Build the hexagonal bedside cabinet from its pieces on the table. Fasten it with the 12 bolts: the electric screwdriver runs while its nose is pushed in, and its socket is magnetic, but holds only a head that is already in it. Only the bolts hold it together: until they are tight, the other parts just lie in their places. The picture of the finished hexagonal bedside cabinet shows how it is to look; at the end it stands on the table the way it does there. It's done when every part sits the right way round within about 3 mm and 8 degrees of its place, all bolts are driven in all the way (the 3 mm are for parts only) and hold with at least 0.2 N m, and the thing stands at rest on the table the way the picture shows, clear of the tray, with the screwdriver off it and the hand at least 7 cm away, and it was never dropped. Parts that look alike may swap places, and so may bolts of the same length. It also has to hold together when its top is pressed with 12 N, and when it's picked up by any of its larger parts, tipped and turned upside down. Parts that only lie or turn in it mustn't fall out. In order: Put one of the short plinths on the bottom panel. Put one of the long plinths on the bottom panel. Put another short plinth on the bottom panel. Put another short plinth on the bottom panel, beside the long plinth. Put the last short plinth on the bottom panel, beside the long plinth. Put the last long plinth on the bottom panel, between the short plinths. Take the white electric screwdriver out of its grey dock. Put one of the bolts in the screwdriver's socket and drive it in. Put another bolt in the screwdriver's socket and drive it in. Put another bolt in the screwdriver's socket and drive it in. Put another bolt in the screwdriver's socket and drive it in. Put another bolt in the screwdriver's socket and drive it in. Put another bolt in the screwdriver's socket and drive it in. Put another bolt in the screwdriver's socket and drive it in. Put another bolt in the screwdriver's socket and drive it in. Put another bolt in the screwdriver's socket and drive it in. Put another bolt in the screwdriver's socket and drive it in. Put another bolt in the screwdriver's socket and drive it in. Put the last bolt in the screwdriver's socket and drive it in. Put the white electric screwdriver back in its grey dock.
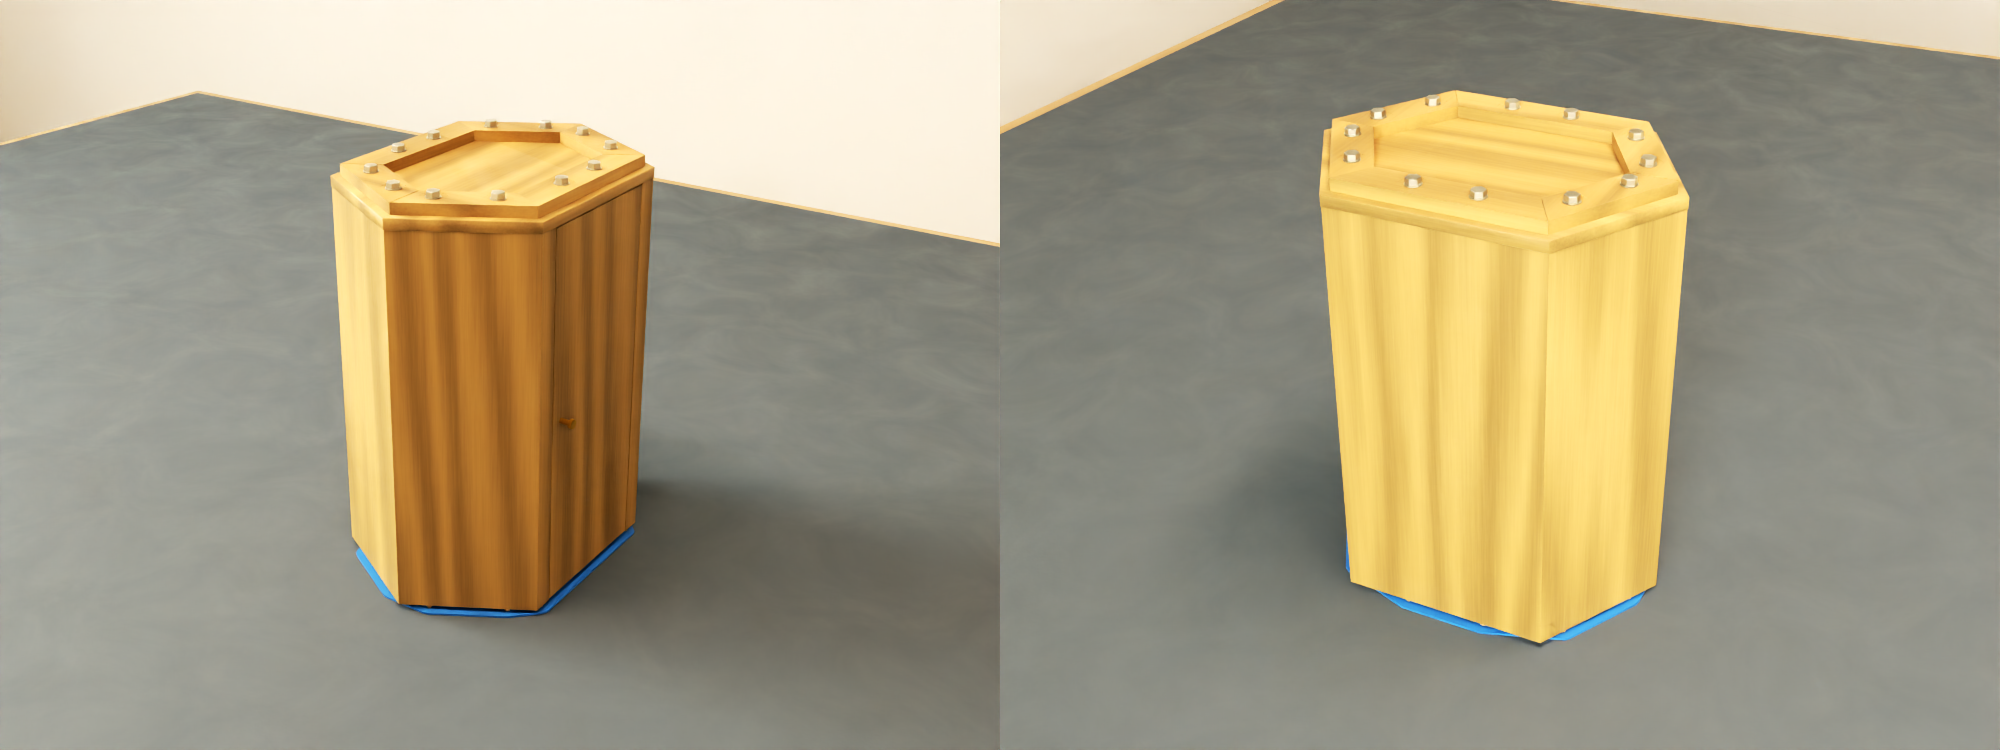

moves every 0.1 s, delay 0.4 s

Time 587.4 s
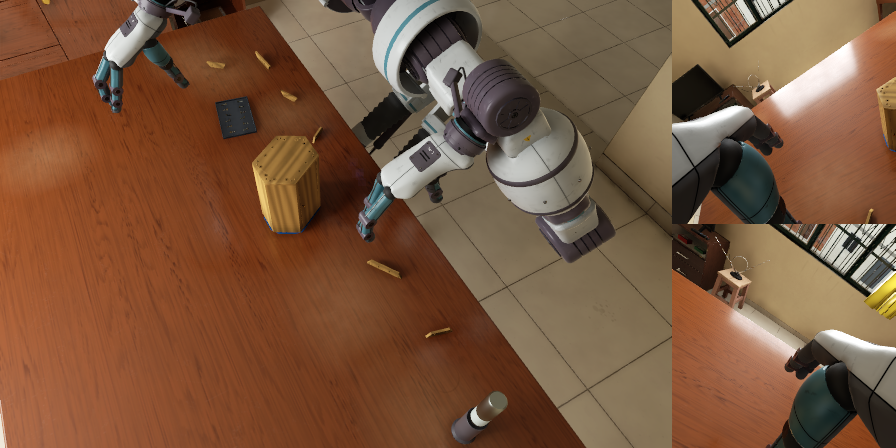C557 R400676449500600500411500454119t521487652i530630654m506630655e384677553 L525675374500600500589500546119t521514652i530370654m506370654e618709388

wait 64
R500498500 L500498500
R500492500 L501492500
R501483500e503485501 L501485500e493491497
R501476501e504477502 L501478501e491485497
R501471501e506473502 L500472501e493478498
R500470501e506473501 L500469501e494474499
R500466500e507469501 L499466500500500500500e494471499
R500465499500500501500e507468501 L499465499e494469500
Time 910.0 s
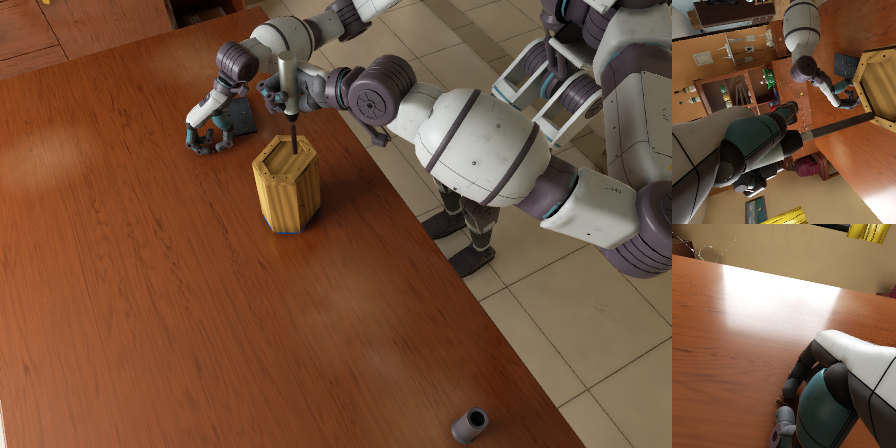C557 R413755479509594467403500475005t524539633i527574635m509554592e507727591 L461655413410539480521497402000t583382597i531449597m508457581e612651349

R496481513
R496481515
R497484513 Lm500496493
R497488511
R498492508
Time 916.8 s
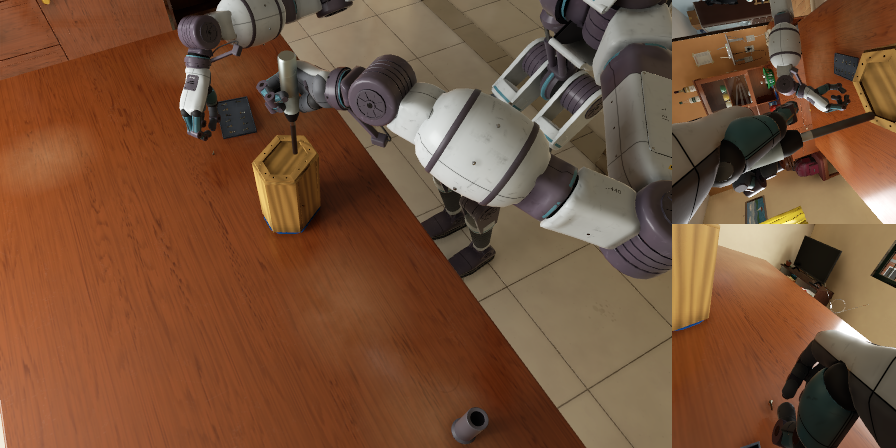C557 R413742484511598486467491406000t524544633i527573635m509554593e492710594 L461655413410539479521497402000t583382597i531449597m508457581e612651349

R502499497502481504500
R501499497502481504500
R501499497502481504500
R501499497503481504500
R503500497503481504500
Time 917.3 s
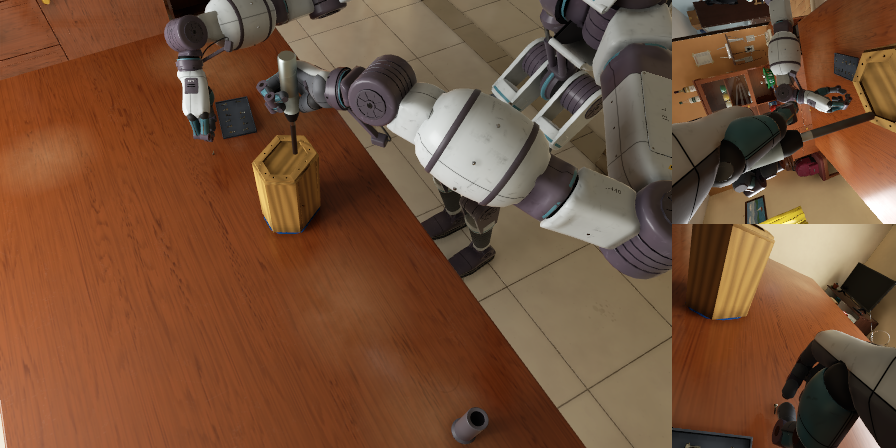C557 R414742482508599493502493400000t524544633i527573635m509554593e487706587 L461655413410539479521497402000t583382597i531449597m508457581e612651349

R503499497502481504500
R503500498502481504500
R503500497502481504500
R503500497503481503500
R502500497503481503500
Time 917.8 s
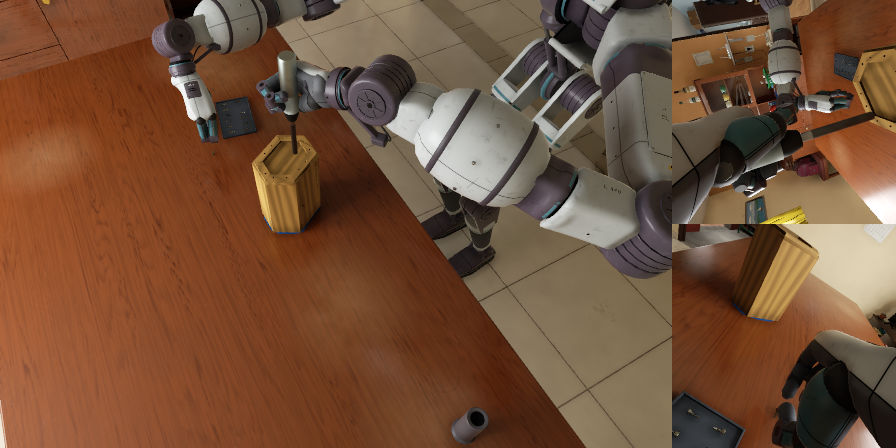C557 R415741481501600498536497407000t524544633i527573635m509554593e483702578 L461655413410539479521497402000t583382597i531449597m508457581e612651349

R502500497502481504500
R503500497502481504500
R503500498502481504500e493488488
R502499498503481504500
R502500498503481504500
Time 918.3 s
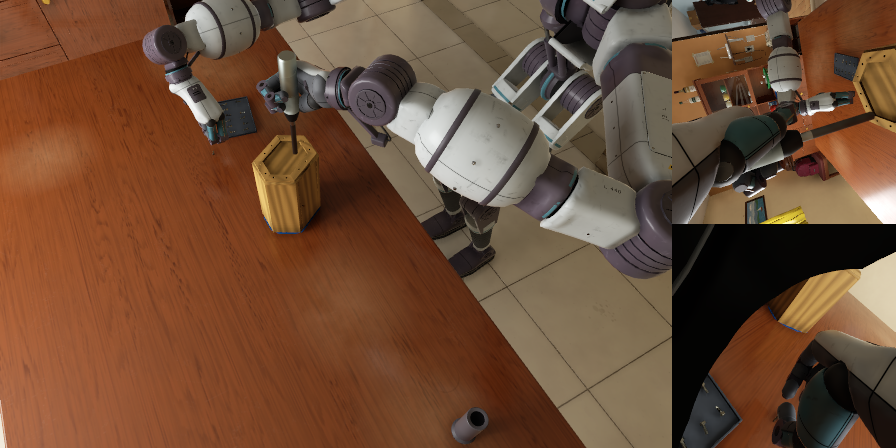C557 R416742480495600500565503424000t524544633i527573635m509554593e479698570 L461655413410539479521497402000t583382597i531449597m508457581e612651349

R503501497502481504500
R503501498502481504500
R502501499502481504500
R501500499502481504500
R502502499502481504500
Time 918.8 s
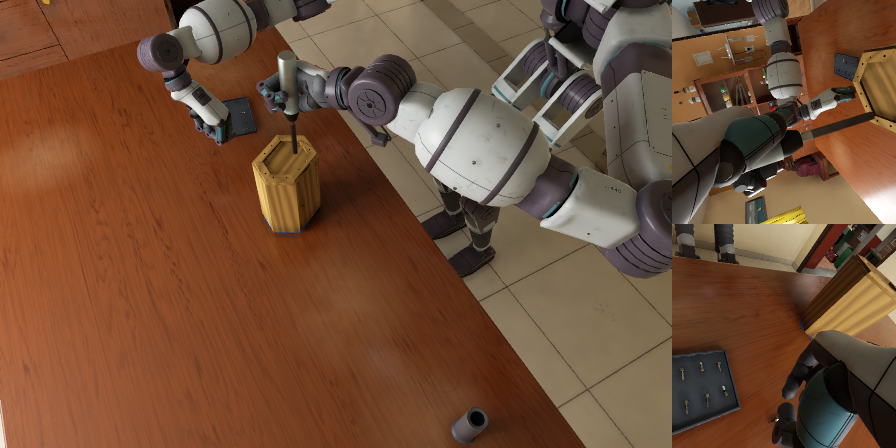C557 R417742479487599500586511451000t524544633i527573635m509554593e477693564 L461655413410539479521497402000t583382597i531449597m508457581e612651349

R502502498502481504500e495489496
R503502498503481504500e493484498
R502501499503481504500
R502502499502481504500e496490498
R501503499502481504500e494486501
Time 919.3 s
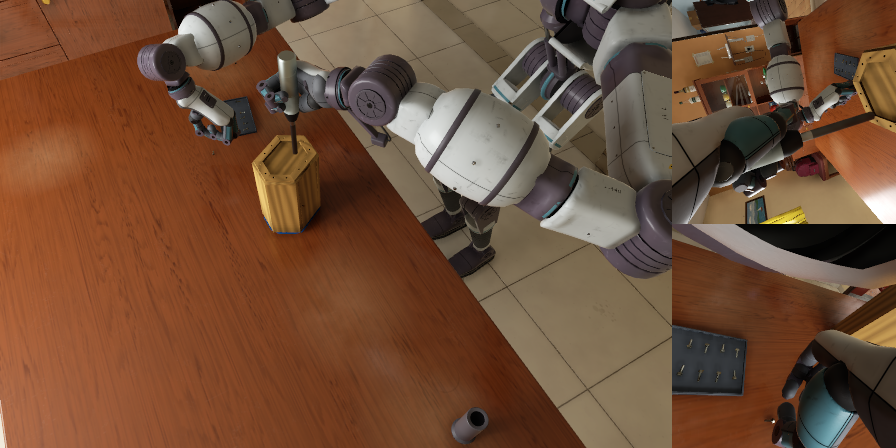C557 R417742478480598497597519483000t524544633i527573635m509554593e475690560 L461655413410539479521497402000t583382597i531449597m508457581e612651349

R500502499502481504500
R501502500502482504500
R501503500502482504500e498490501
R501504500501484504500e496485503
R501504500501486503500
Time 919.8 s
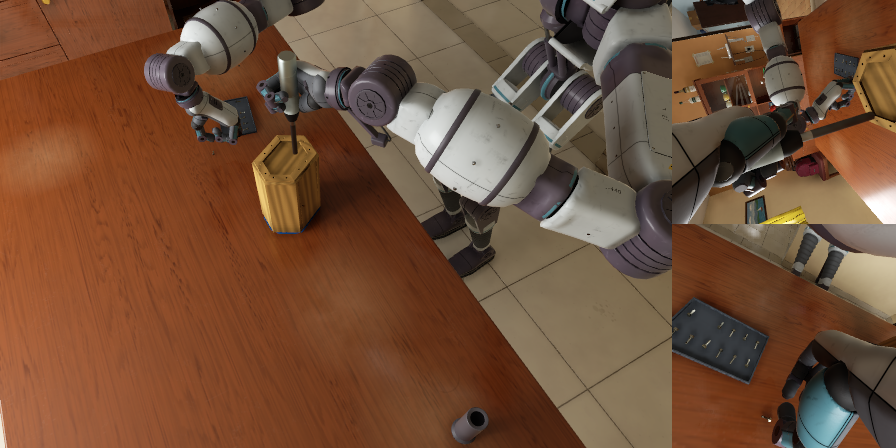C557 R418744477475596493595526517000t524544633i527573635m509554593e472684559 L461655413410539479521497402000t583382597i531449597m508457581e612651349

R501504501501490502500
R501504500501494501500
hold
hold
hold
